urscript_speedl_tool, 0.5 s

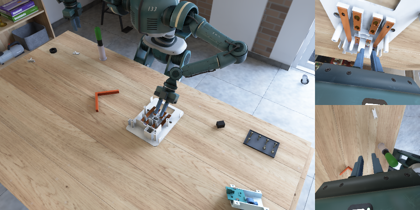R -448 760 1259, 1 100 0, 34 -1 94, 24. L 10 950 795, -38 75 -54, 82 0 -57, 19. Base. Camera 1027, 0 75 66, 100 0 0

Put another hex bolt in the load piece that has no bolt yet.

speedl(in_tool([0.000, 0.000, 0.000, 0.00, 0.00, 0.00]), a=5) # right
rq_move(199) # right
speedl(in_tool([0.001, 0.038, -0.028, 0.00, 0.01, -0.27]), a=5) # left
rq_move(210) # left
set_base([0.000, 0.000, 0.000])
